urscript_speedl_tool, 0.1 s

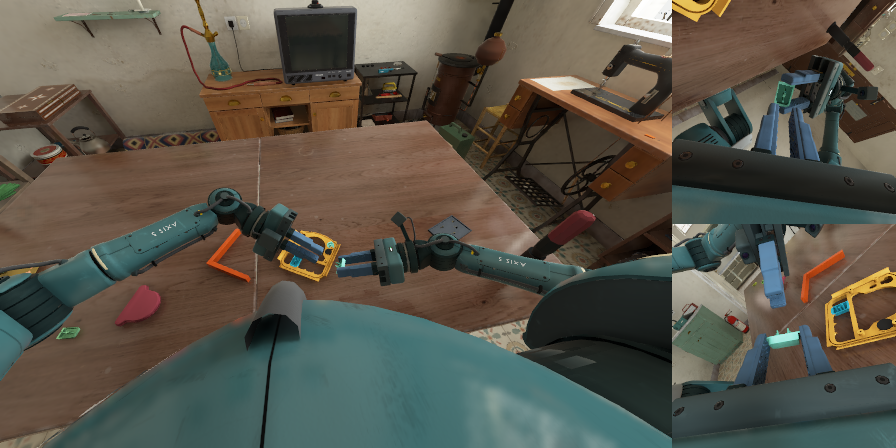R 17 441 241, -97 24 -3, 9 45 89, 36. L -46 417 258, 87 39 -30, 49 -80 36, 14. Base. Camera 567, 0 77 63, 100 0 0

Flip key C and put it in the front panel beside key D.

speedl(in_tool([0.000, 0.000, 0.000, 0.00, 0.00, 0.00]), a=5) # right
rq_move(186) # right
speedl(in_tool([0.004, 0.000, 0.045, 0.00, 0.00, 0.00]), a=5) # left
rq_move(223) # left
set_base([0.000, 0.000, 0.00])
